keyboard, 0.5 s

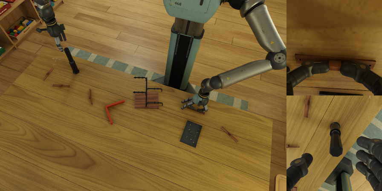R -503 867 922, 0 100 0, -25 0 97, 69, tips 0 -44 145, 23 43 147, 0 43 147, -23 43 147. L 339 1136 608, -10 98 -15, 91 3 -41, 13, tips 0 17 128, 23 -93 137, 0 -14 130, -23 -81 144. Base. Camera 1143, 0 85 53, 100 0 0

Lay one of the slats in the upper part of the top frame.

L> a4 r14 e1 x13
